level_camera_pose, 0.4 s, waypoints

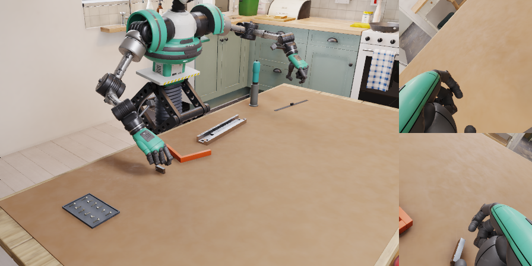R -129 622 1139, 15 97 18, 76 1 -65, 29, tips 16 16 107, 16 77 108, 6 43 74, -10 40 66, -21 39 59. L 473 516 1770, 0 100 0, -56 0 83, 29, tips 16 -17 107, 16 -77 108, 7 -44 74, -10 -40 66, -21 -39 60. Base. Camera 658, 0 41 91, 100 -1 0
R468655535515597518576501435029t500500500i500500500m500500500r500500500l500500500 L618629692500600500444500583029t500500500i500500500m500500500r500500500l500500500 B500500500

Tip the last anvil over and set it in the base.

R468657535531588537576500435030 L618629693500600500444500583029i500501500
